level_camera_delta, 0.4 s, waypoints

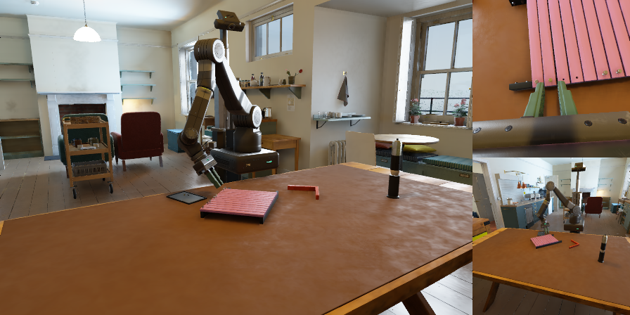R -78 355 1295, 57 81 -15, -32 5 -95, 19. Base. Camera 415, 0 19 98, 100 1 0

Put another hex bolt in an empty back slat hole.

R464498499548522517499 B500500500
